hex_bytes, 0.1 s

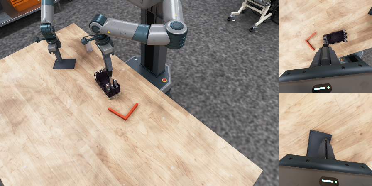R -574 1064 1072, 0 100 0, -10 0 99, 5. L -168 823 778, 5 100 -4, -49 6 87, 29. Base. Camera 1083, 0 81 59, 100 0 0

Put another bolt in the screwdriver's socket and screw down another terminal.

800800800800800800FFF80280A810800800800FFA800800800
